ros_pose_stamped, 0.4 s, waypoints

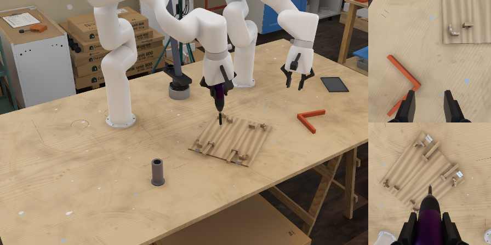R 445 -107 261, -8 17 -98, -24 -96 -15, 35. L 428 296 170, 14 -25 -96, -87 -50 0, 40. Camera 1516 -924 983, -71 45 -54, 53 85 0
right_pose: {position: {x: 0.4452, y: -0.1066, z: 0.2612}, orientation: {x: -0.989, y: 0.115, z: 0.050, w: 0.082}}
right_gripper: {position: 0.0348}
left_pose: {position: {x: 0.4284, y: 0.2958, z: 0.1695}, orientation: {x: 0.857, y: -0.495, z: 0.126, w: 0.071}}
left_gripper: {position: 0.0401}

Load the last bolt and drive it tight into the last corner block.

right_pose: {position: {x: 0.4091, y: -0.1609, z: 0.2362}, orientation: {x: -0.994, y: 0.112, z: 0.001, w: 0.011}}
right_gripper: {position: 0.0005}
left_pose: {position: {x: 0.4161, y: 0.3850, z: 0.1831}, orientation: {x: 0.866, y: -0.499, z: 0.034, w: 0.020}}
left_gripper: {position: 0.0607}
